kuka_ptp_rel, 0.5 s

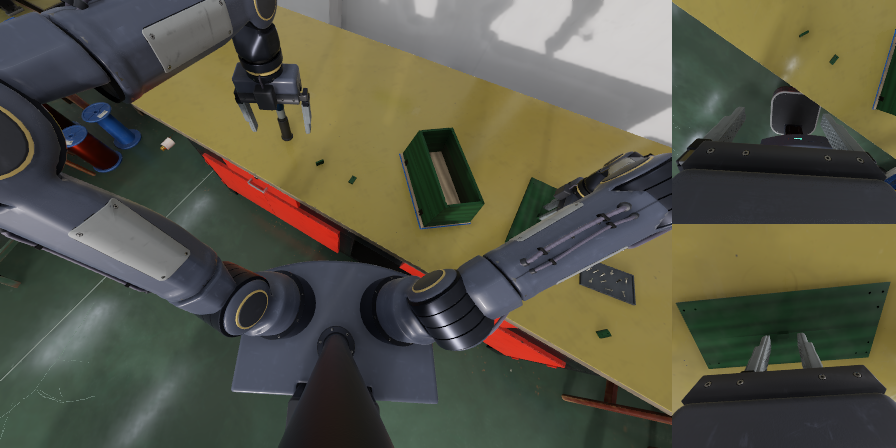R joints 49 48 -10 56 -4 61 -111, 388 -675 804, 0 0 -100, -85 53 0, 38. L joints -20 15 4 89 -19 85 27, 421 144 1094, 1 0 -100, 0 -100 0, 110. Torso joints 480. Base. Camera 31 1 1469, 39 2 -92, 5 -100 0

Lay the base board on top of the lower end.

R: PTP_REL {A1 0.32, A2 1.21, A3 0.12, A4 -0.20, A5 0.04, A6 -1.04, A7 -0.01}
